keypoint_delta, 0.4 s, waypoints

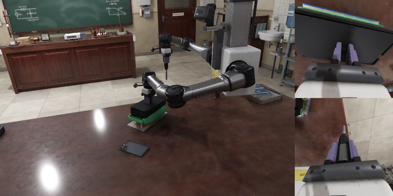R 121 455 1709, 0 100 1, -20 -1 98, 29. L -31 642 1387, -9 100 4, 59 2 81, 17. Base. Camera 779, -2 41 91, 100 6 0

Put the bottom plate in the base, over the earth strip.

R500499500494500528506500471 L499501499489499486509499514 B500500500
